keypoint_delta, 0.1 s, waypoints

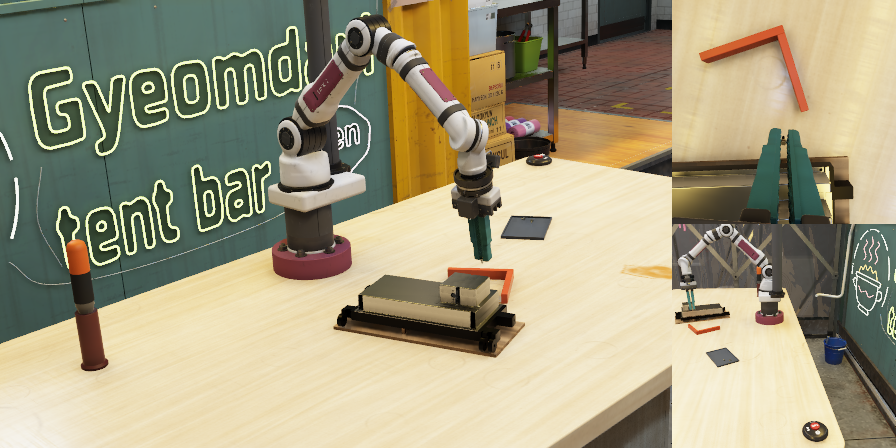R 227 642 1724, 10 97 20, 79 4 -61, 6. Camera 748, -2 31 95, 100 7 0

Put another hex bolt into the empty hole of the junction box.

R502487488475506443470504452
